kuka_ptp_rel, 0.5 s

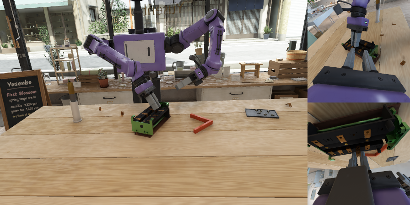R joints 103 0 58 63 117 43 -31, 608 126 105, 22 51 -84, -92 39 0, 14. L joints 144 48 2 105 55 -53 39, 534 236 176, 36 -85 -39, -89 -19 -41, 26. Torso joints 681. Base. Camera 1550 196 475, -93 -8 -35, -6 100 -6

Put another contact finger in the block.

R: PTP_REL {A1 -1.55, A2 -0.99, A3 -0.22, A4 -1.76, A5 -0.28, A6 0.16, A7 -0.58}
R: GRIP(10.6)
